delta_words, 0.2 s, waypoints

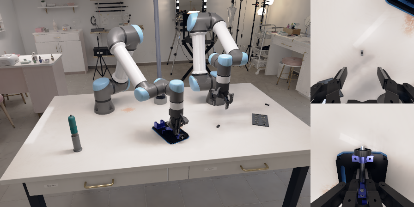R 102 735 1152, 1 100 0, -86 0 -52, 9. L 373 633 1265, 0 100 -1, -79 0 61, 70. Camera 785, -1 44 90, 100 3 0

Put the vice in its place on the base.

R down 4 tipaway 1 tipright 1 close 9 L right 0 tipaway 0
